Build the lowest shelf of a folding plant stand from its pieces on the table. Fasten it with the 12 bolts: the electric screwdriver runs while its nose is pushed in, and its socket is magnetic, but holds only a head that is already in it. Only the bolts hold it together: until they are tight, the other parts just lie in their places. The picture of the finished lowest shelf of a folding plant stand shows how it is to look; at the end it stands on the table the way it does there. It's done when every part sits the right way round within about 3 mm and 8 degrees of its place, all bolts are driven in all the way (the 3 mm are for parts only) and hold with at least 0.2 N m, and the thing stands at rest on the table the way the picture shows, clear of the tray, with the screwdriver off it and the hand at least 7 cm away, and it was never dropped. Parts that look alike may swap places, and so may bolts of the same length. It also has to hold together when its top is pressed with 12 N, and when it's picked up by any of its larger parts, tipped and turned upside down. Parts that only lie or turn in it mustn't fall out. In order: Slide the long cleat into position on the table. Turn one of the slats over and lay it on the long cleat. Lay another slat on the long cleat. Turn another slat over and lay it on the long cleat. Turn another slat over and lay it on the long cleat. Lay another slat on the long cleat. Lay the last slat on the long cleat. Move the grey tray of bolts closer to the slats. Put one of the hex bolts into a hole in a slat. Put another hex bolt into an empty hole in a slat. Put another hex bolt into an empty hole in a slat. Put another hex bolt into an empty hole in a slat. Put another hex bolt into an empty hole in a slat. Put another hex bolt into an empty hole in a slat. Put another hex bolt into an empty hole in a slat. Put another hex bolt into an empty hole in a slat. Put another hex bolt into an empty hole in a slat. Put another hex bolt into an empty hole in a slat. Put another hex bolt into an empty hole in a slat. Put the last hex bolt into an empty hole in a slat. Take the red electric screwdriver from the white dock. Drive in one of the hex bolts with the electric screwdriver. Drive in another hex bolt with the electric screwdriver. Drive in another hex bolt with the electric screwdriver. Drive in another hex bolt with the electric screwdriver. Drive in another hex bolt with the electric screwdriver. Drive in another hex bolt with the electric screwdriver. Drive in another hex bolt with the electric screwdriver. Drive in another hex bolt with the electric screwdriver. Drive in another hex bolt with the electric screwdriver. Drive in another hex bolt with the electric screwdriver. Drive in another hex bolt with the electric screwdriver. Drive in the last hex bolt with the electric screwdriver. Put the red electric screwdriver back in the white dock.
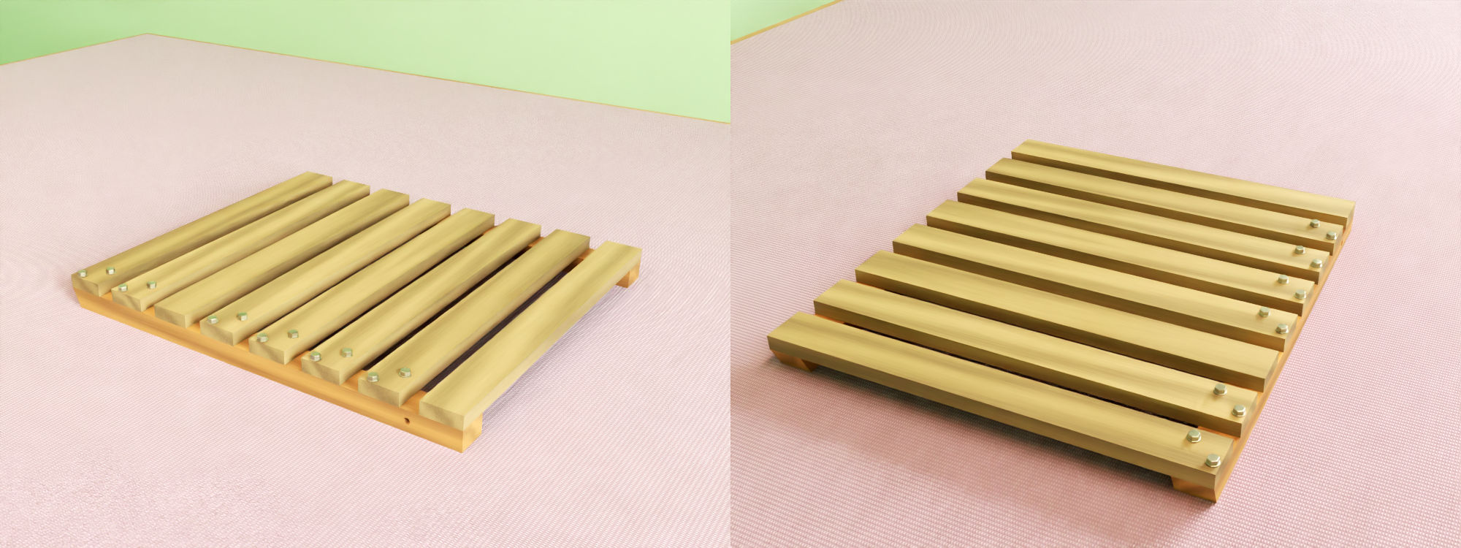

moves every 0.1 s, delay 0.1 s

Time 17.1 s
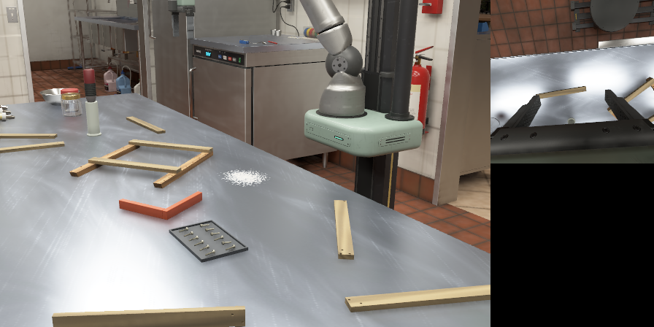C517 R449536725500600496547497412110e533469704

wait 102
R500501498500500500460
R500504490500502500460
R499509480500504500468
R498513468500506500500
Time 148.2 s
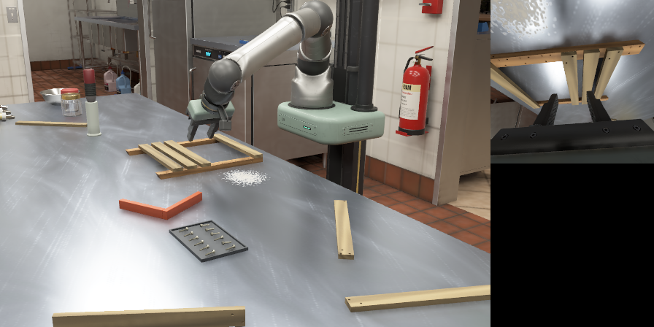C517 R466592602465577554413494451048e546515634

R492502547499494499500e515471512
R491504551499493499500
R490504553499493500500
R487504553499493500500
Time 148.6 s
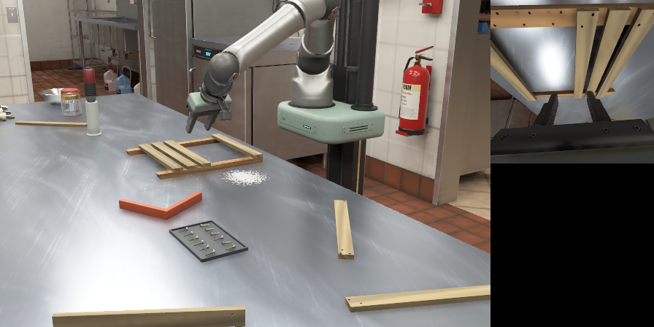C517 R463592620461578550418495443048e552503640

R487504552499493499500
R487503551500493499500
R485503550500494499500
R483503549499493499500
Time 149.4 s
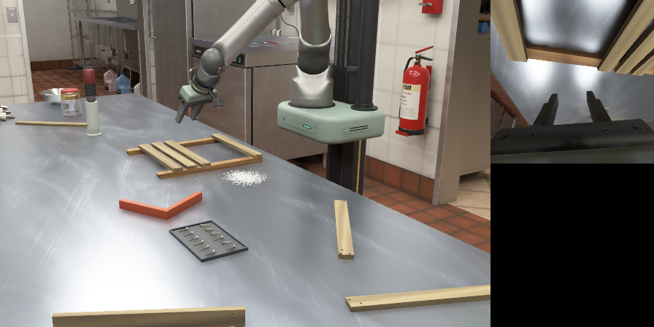C517 R449595665453580538432495427048e543487654

R471503544499493499500
R468503541499492499500
R465504537499492499500
R463503534499492499500
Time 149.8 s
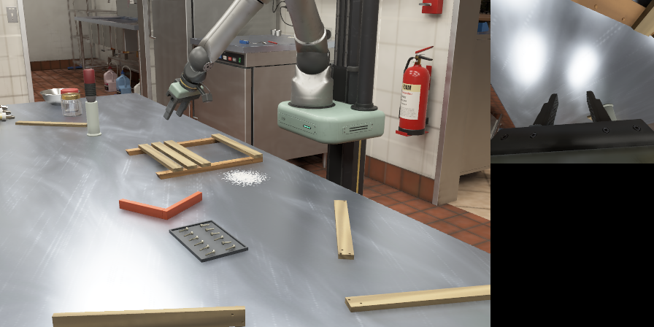C517 R438596682451581532440495420048e528483663

R460502533499492499500
R457501532499492499500
R455502528499492499500
R453503525500492499500
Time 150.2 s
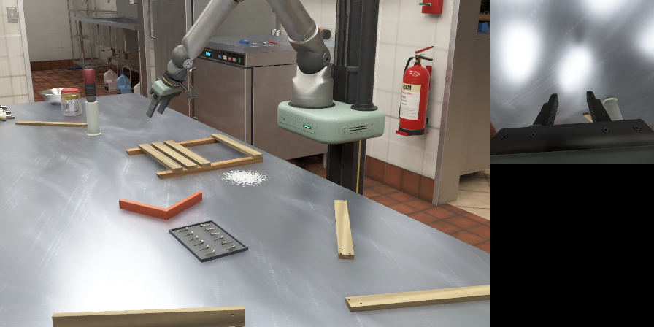C517 R419598699449582524451495413048e510482677

R452504523499492499500
R451505521499493499500
R451503520499493500500
R450503517499492499500
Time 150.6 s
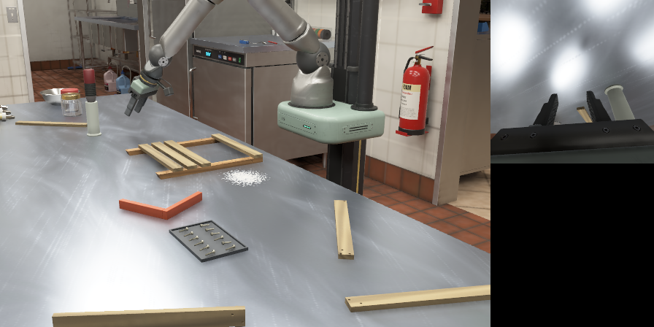C517 R398599709448583518462496408048e493486695

R449501516499493499500
R449501514499493499500
R448502512500493499500e472536536
R447504513500493499500
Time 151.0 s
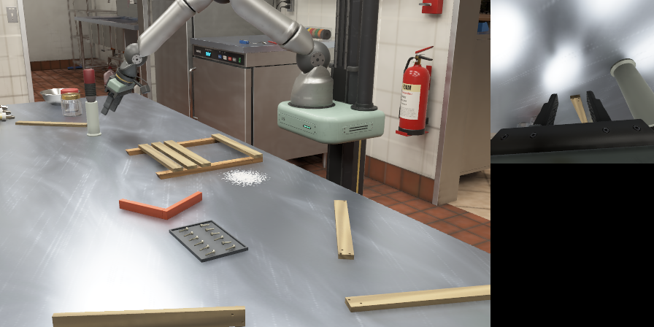C517 R376600717448584511472495404048e479497712

R451505511499493499500
R456506508499494500500
R466506506500495500500
R476505503500497500500
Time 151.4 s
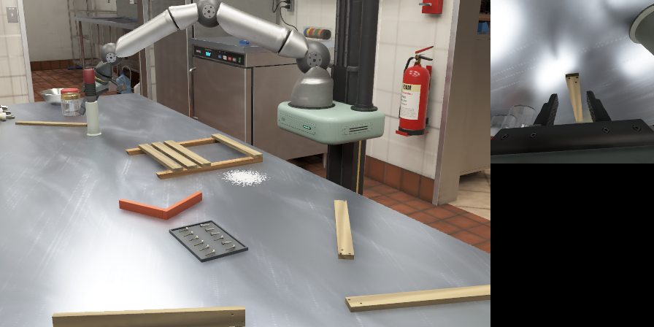C517 R355601722448585506481495402048e468517724

R487502501
R495501499500499500500
R499500499
hold
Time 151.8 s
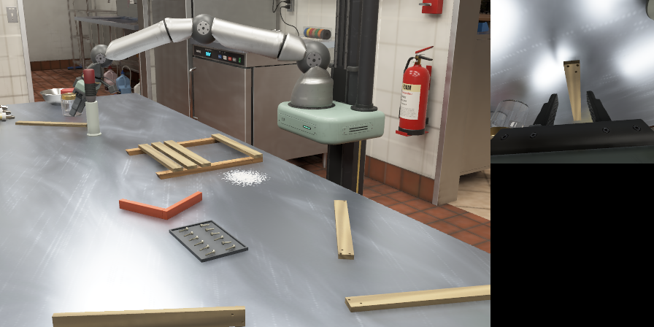C517 R348602724448586504485496401048e464529726

hold
hold
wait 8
R500502500
R501510499
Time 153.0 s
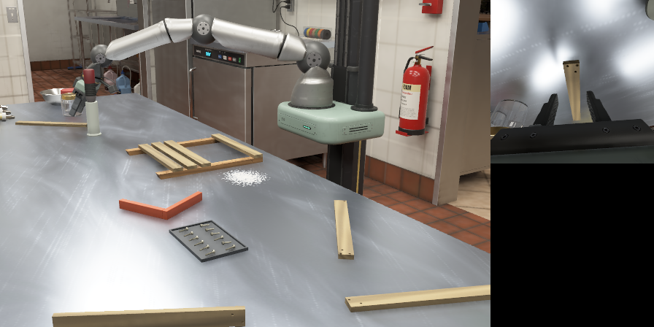C517 R348603724448586504485496401048e464529726

R502517499
R501518499
R501516499500501500500
R501513499
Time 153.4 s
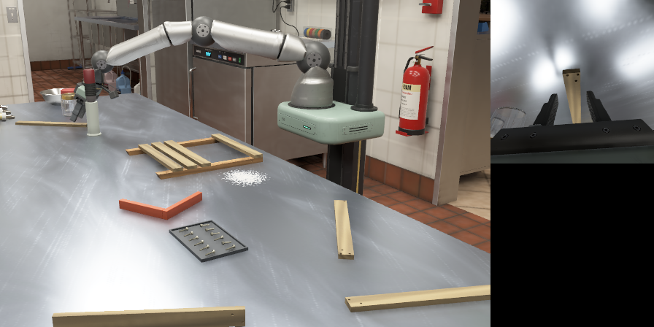C517 R348608723448586504485495401048e464531725

R501508499
R500503500
hold
hold
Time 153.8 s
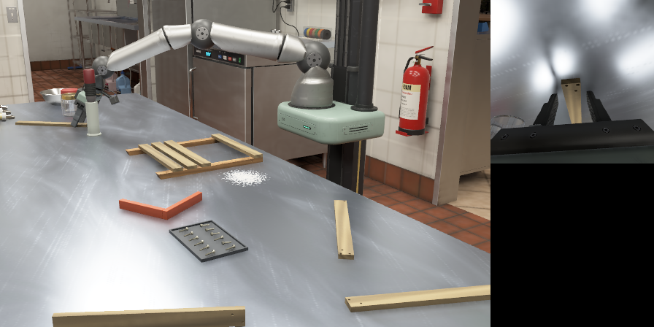C517 R349612723448586505484496401048e463533725

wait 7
R500500500500500500460
R500500500500500500460
R500500500500500500460
R500501500500500500490
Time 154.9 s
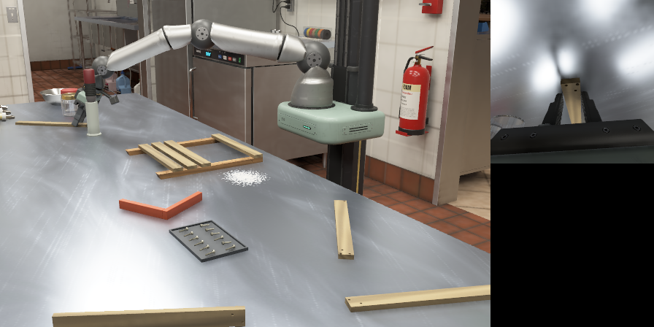C517 R349612723448586505484495401026e463533725

R500500500500500500490
R500500500500500500490
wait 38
R500494500
R501485500
R508474503499497497500
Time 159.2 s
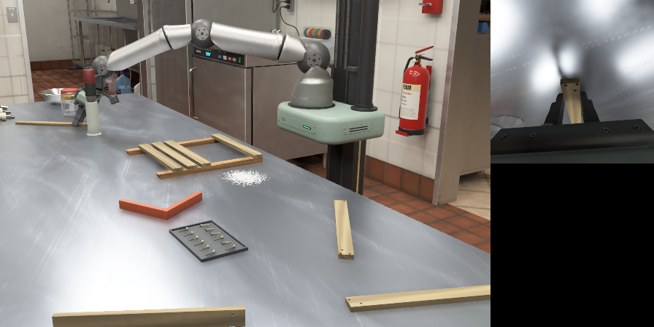C517 R349611723448586505484496401026e463532725

R517468506499493492500
R524464508499490489500
R528465507500488487500
R530468508500488487500
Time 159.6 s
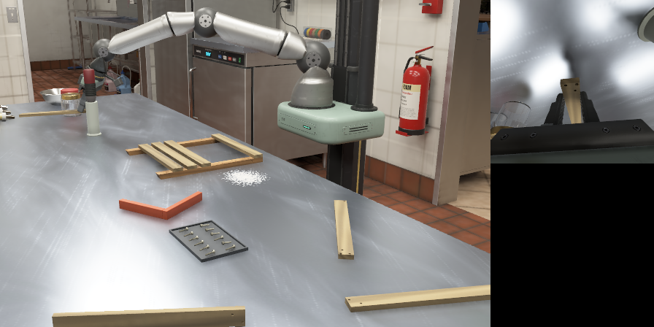C517 R356598725457590499493496400026e466522729

R530471507500488486500
R530473506501487486500
R530475506502487486500
R531475506503488486500
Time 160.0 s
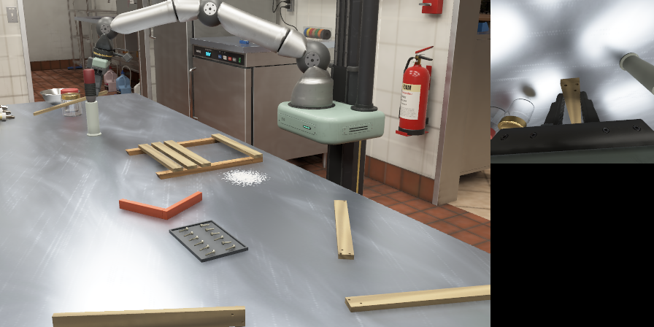C517 R370585728477597494511496401026e470514734

R530476505503488486500
R529476503504488487500
R529478502504487487500
R530478500505487487500
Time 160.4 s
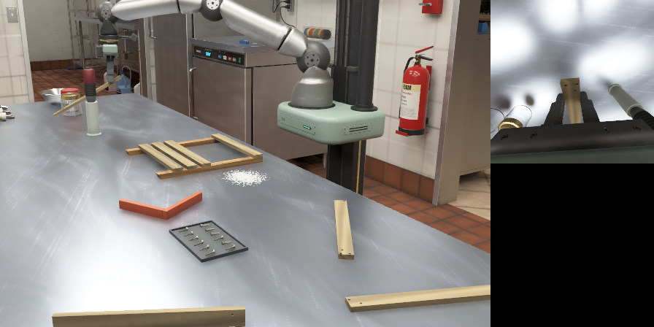C517 R384574731497600496529497404026e472509734

R529478499506488487500
R528480497507488487500
R527482496507488488500
R527483494507488488500
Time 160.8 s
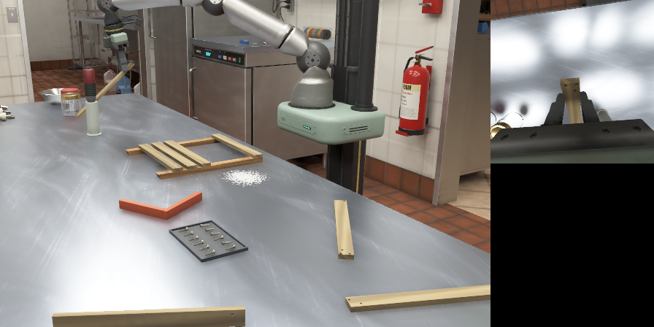C517 R395565732514599505544498410026e474505731

R527483493508487488500
R526485491509487489500
R526486489509488490500
R525487488509488490500
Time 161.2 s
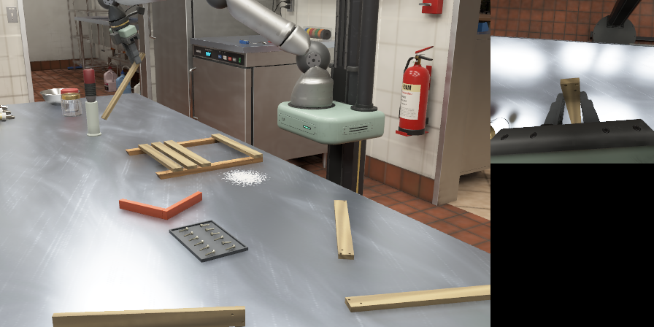C517 R409556729530593522562499421026e478498725

R524487487510488490500
R523488486511488491500e511486486
R523490485511488492500
R524491483511488492500
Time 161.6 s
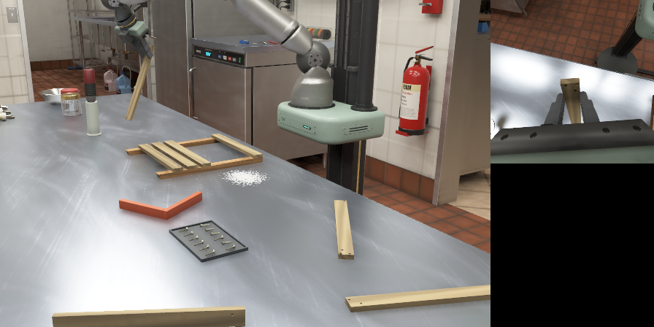C517 R420550724537583542575500434026e483491718

R524492481511488492500
R523492481511488493500
R522492481511488494500
R522491480512488494500
